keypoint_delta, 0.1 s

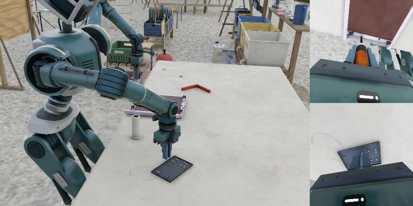R 53 696 1049, 0 100 1, 68 -1 74, 9. L -94 579 1668, 0 100 0, -17 0 -99, 30. Base. Camera 738, 0 41 91, 100 -1 0

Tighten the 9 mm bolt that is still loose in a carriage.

R500500500496499497502499504 L501506501505499529495499469 B500500500
